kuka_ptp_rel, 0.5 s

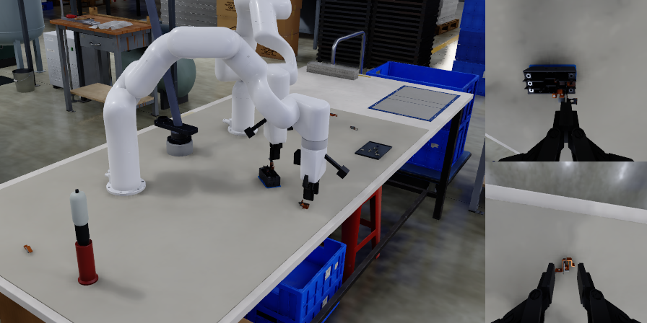R joints 45 38 -27 95 25 52 -1, 609 -89 67, -1 6 -100, 15 -99 -6, 33. L joints 33 9 8 130 -3 41 -84, 404 30 93, 0 1 -100, -79 61 0, 0. Camera 1234 -1352 788, -52 75 -41, 82 58 2

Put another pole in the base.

L: PTP_REL {A1 0.15, A2 0.46, A3 0.10, A4 0.33, A5 -0.16, A6 -0.78, A7 0.38}
